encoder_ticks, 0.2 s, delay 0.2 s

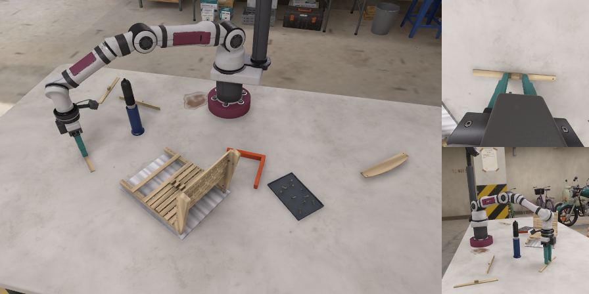R joints 49 72 42 -21 76 -26, 370 -431 21, 1 -2 -100, -70 -71 1, 30. Camera 993 191 765, -69 -16 -70, -22 98 -1
2611,2872,2524,1808,2908,1751,30

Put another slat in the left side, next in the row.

2611,2901,2468,1791,2963,1729,14
